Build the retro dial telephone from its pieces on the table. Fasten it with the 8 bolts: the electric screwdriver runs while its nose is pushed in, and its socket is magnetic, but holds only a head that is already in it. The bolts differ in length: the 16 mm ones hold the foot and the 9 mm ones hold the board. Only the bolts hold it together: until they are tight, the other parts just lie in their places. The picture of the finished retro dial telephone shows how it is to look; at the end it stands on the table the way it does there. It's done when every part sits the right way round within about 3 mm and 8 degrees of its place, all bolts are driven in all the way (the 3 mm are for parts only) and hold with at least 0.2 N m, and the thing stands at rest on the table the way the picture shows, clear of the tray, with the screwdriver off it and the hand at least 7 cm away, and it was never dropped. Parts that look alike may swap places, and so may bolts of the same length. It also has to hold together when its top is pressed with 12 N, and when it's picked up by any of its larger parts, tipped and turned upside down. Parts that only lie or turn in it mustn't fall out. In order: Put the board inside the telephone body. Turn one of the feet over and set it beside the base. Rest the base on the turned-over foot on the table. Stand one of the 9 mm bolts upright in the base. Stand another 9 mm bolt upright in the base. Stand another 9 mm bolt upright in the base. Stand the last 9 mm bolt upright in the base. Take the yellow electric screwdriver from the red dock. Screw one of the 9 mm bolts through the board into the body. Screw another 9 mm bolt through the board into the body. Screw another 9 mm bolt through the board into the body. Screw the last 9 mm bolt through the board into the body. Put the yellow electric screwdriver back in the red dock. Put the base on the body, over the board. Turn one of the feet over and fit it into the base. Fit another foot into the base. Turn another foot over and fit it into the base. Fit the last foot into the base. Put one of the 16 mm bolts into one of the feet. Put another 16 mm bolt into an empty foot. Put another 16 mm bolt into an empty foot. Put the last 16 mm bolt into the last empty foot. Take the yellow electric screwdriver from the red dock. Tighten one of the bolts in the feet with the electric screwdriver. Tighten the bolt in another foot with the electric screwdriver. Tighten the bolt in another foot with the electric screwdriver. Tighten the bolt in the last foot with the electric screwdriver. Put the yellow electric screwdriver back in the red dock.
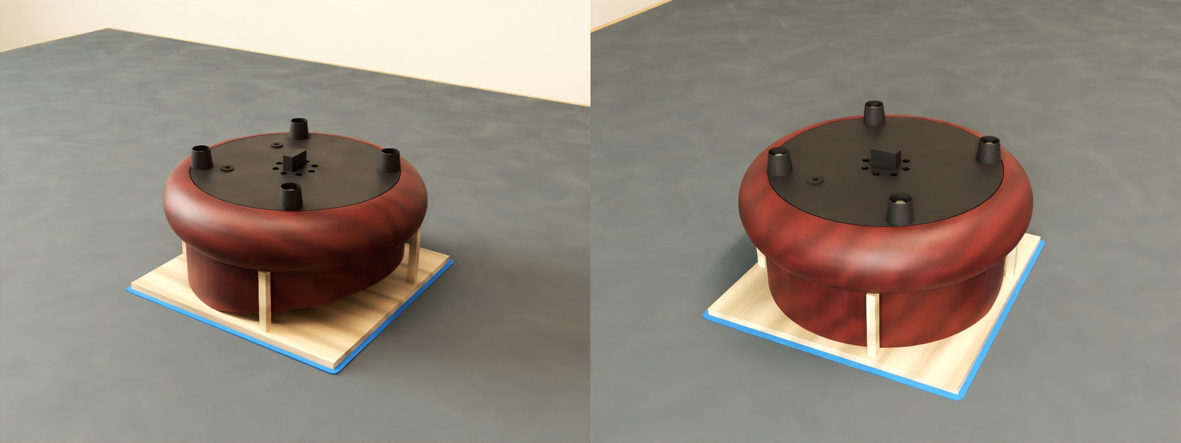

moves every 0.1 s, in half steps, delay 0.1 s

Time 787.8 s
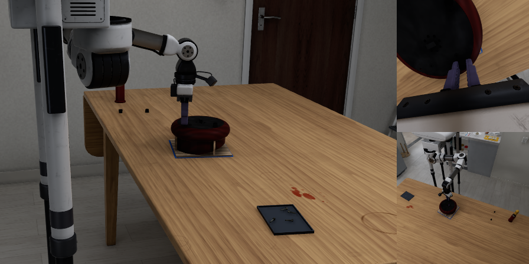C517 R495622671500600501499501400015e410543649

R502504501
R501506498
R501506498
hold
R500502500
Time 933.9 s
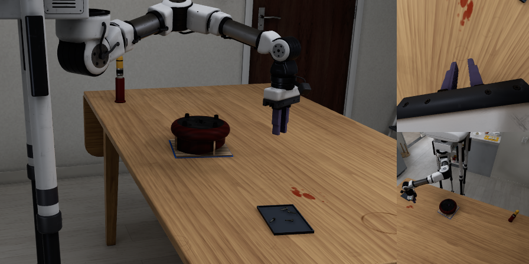C517 R564612613500600500432500427022e490536662

B506463500
B505466500
B505468500
B505471500
B504474500
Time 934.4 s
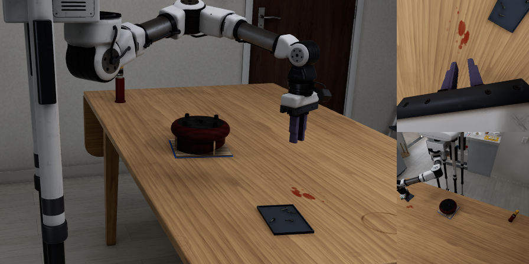C517 R573612597500600500432500427022e498536646

B504477500
B503480500
B503483500
B502487500
B501491500
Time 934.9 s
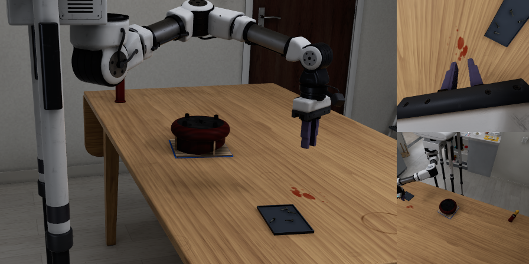C517 R578612588500600500432500427022e503536637

B501494500
hold
hold
hold
hold
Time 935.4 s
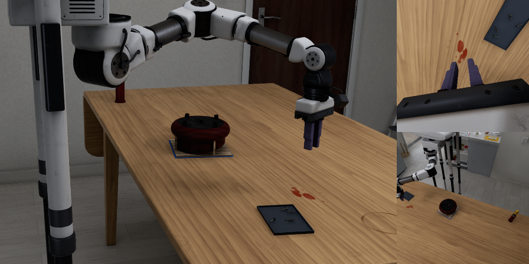C517 R578612587500600500432500427022e504536636

hold
hold
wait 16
R498502496498504499500
R497506492495510496496
R492512485492518493500
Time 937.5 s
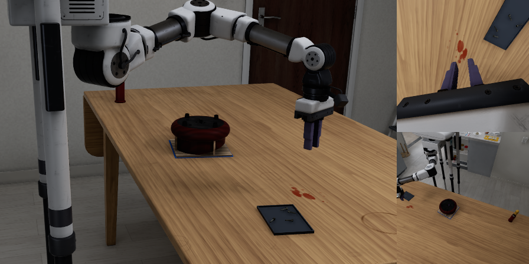C517 R578612586501600499430500428022e503537636

R487516481489524491493
R484518473488528490500
R481520470485532490500
R481520467484534488500
R481520470482534490497
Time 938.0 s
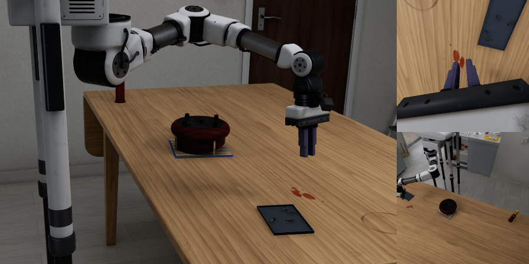C517 R574617580508599487415500448015e498544642

R481520467482534493500
R481520467481534494500
R478520468481534494500
R478520468480534496500
R478520468481534497500
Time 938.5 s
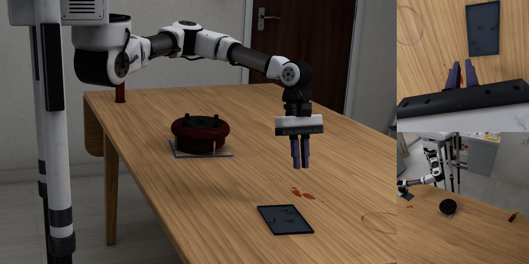C517 R569622571508595469403501477012e494555645

R476520469480532499500
R475518471480532499500
R475518471482534500500
R476518469480534501500
R475520468480534504500
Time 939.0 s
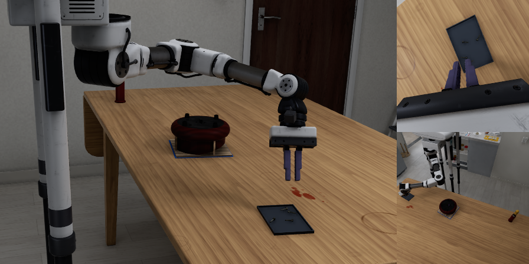C517 R563627563497588452400500508012e493568645

R475520471480534504500
R474518469482534506500
R474518469482534506500
R474518469482534508500
R472518471482534508500
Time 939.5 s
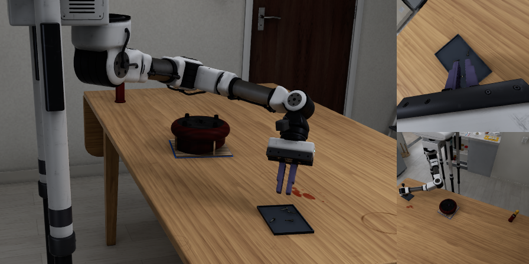C517 R556632554476577441408500539012e497579640

R473520474484532510500
R476526479488526508500
R483530486491520508500
R491530492495512503500
R497526497
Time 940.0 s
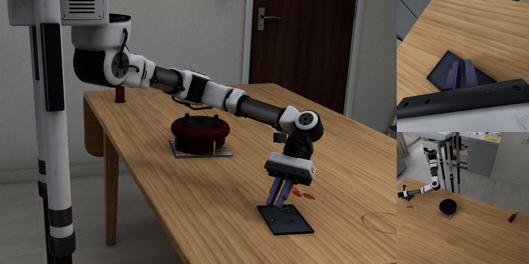C517 R550639549456567441420500560012e502587633

R499514502
hold
R500500500
hold
hold
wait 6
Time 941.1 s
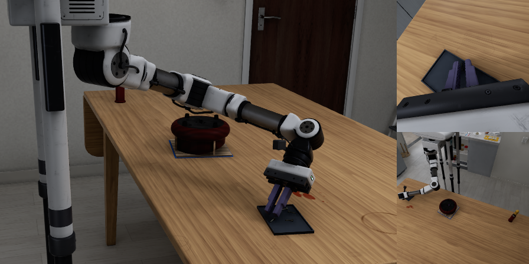C517 R550641549456568441420500560012e502588633

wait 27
R503502497500502500500
R505506497500504500500
R505508497500504500500
R504508498
R501508498500502500500
R500508500
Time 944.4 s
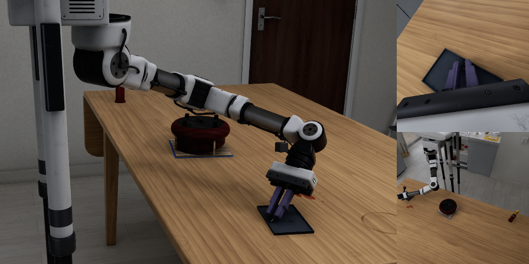C517 R551643548454568442422500562012e503588631

R500508500
R500506500
hold
R500500500
hold
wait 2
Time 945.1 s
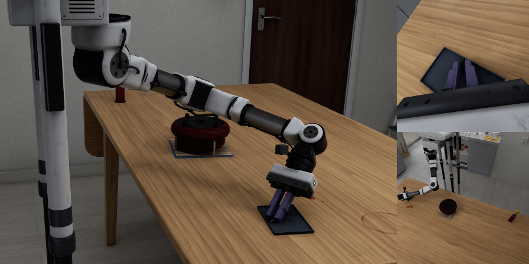C517 R551644548454568442422500562012e504589631

hold
hold
hold
hold
hold
hold
hold
hold
hold
hold
hold
hold
hold
R500500500500500500494
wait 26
R500492500
R499480502
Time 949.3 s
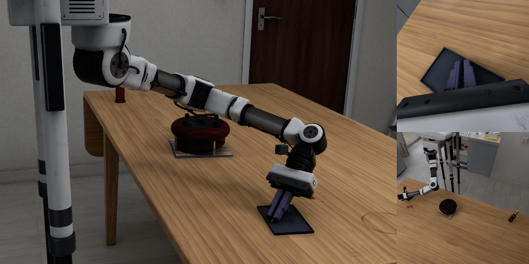C517 R551644548454568442422500562006e504588631

R494474516505500497500
R490476536509500492500
R483480562516500487500
R478484581523500483500
R474484594525500480500
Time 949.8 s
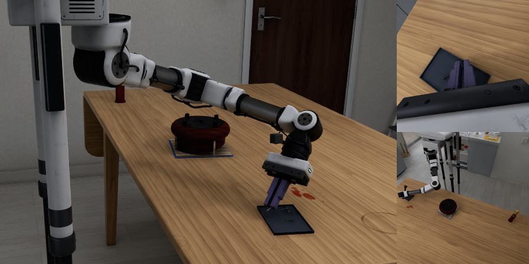C517 R548638558459576449422500562006e497580640

R473484601527500478500
R474484604527500478500
R475482605527500478500
R475482605528500479500
R475482605528500479500
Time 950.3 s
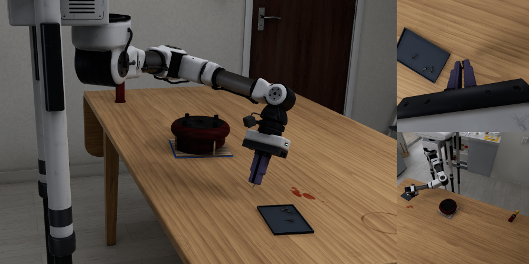C517 R541633585477592470421501562006e477565652

R473482601527500478500
R473480598528500477500
R475478600530500478500
R475476603528498479500
R475476603528498479500
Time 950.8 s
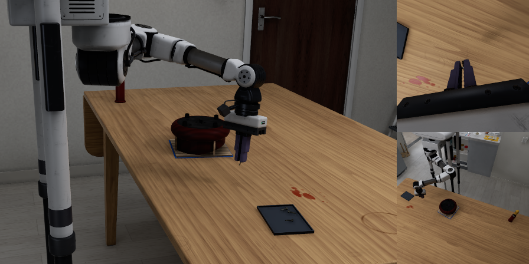C517 R534628612496600495421500562006e455552657

R475476603527500478500
R475474603527500478500e409474495
R475472603530500478500
R474472604530500478500
R474474607530500478500
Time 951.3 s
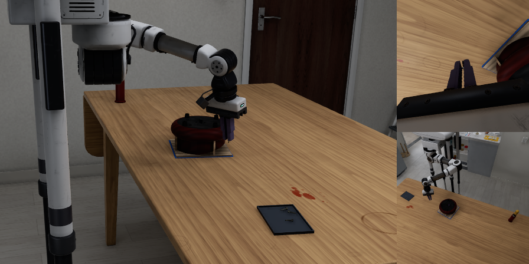C517 R526621639516596521421500562006e431544655

R474474607527498478500e413496478
R473474601525498480500
R477480588523500483500
R481488571520500486500
R491500545513500491500
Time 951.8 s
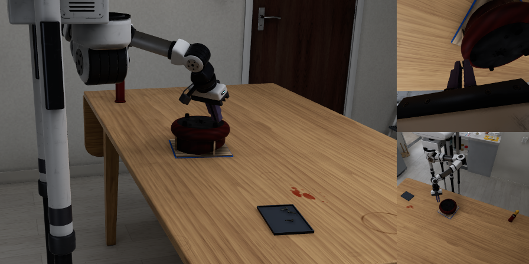C517 R519615665532585542421500561006e412544649

R496512520
R499514504501500498500
hold
hold
hold
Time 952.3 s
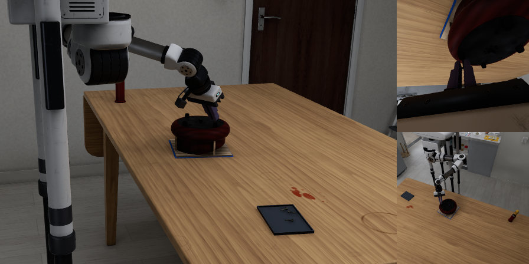C517 R518617669535582545421500561006e411546649

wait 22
R501504498
R501506498
hold
R500502500
hold
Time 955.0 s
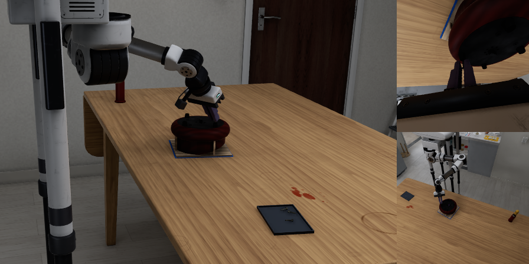C517 R519617669535582545421500561006e411547649

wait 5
R500504500
R500506500
R500508500
R500510500
R500508500
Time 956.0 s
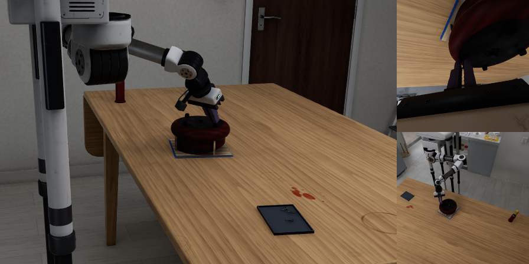C517 R519619669535582545421500561006e411548649

R502506501
R502504501
R500504500
hold
hold
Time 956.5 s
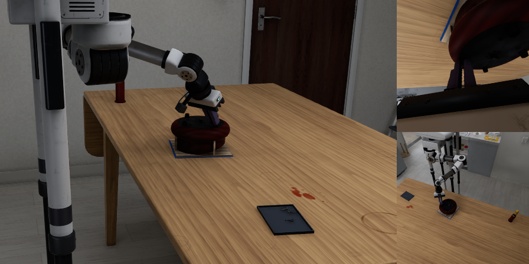C517 R519620669535582545421500561006e411548649

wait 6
R498500499
R498500496
R497500497
R498500499
hold
hold
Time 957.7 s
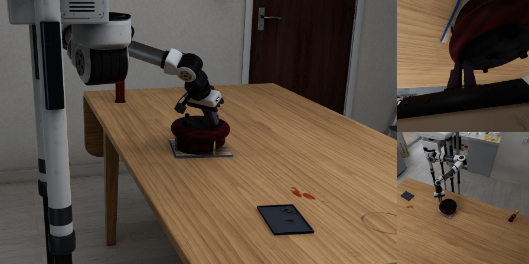C517 R518620668535582545421500561006e411548649

hold
hold
hold
R500500500500500500505
hold
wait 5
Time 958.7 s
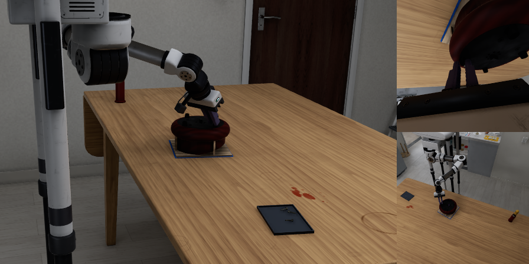C517 R518620668535582545421500561011e411548649

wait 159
R500494500
R500484500e497498497
R504480490499502502500
R511484469493508505500
R519492448488514511500
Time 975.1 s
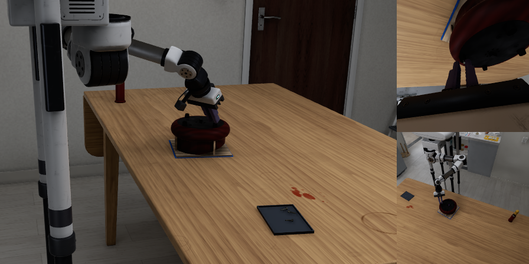C517 R519617667535583544422500562011e412546649

R527508429484520515500
R532516417481522518504
R533520410480524520500
R532520408482526521500e572502520
R532520408482526521500
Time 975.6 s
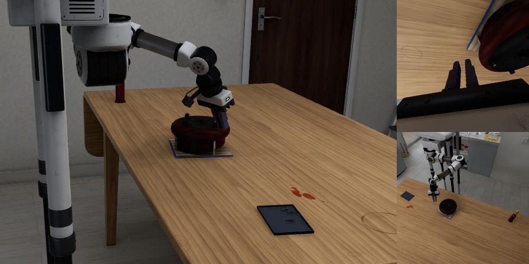C517 R527620646528593524435500576011e427543654

R533518410483524522504
R533516410485524524504
R533516407486524525504
R530518407486524525500
R530518407486526525500
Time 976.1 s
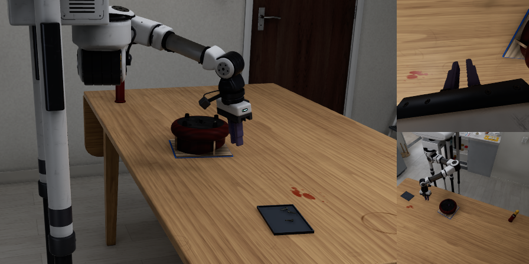C517 R536625622510599506454499589015e454544657

R530514410488526526500
R533512412491524526500
R532514414492524528497e614526469
R529514414493526526500
R528512413493526526500
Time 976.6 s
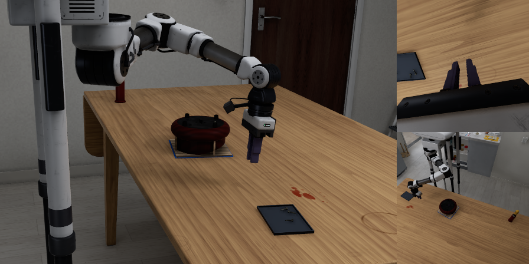C517 R544629598486599497476500597016e484550650

R528510413495524527500
R528514413498524527500
R528516413499524528500
R529514414499524528500
R531512416501526527500
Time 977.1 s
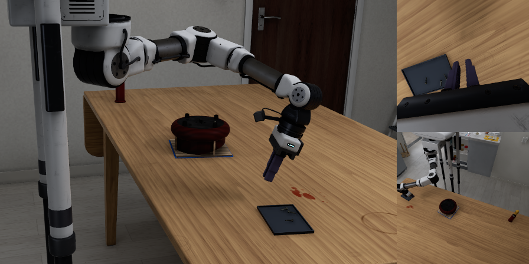C517 R552632575460592500499499600013e512557631

R531512416502526525500
R528512419503524527500
R526510427505522525500
R523514440504520520500e551506396
R518522455504514514500
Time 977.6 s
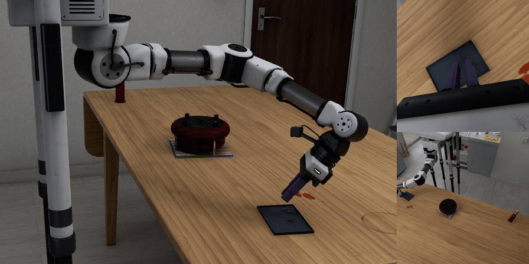C517 R560635555441579513521500598013e531563602

R512526474503508508500
R504528490e508514472
R500520497
R498510499
hold
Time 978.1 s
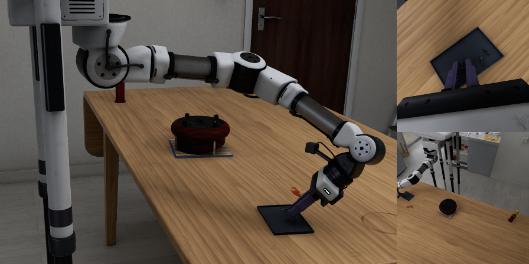C517 R562641549437576518526499597013e534566594

hold
hold
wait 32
R500502500
R500504497
R498506496
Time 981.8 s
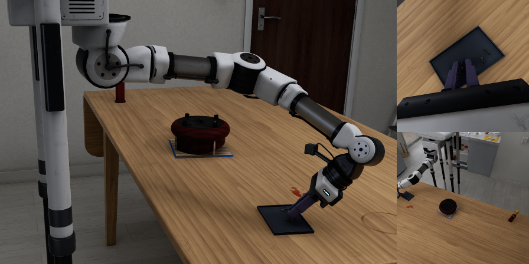C517 R562642549437576518526499597013e534566594

R498508496
R498510499
R498508499
R498506499
R500506500
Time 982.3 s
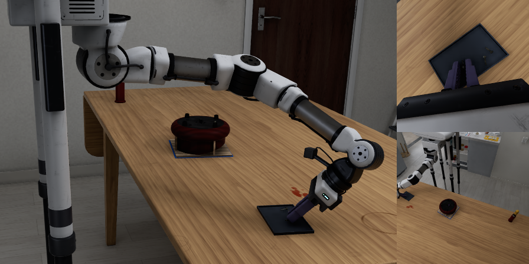C517 R561644549437576518526499597013e534567594

hold
R500502500
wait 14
R497502500
R496502502
R500500500
hold
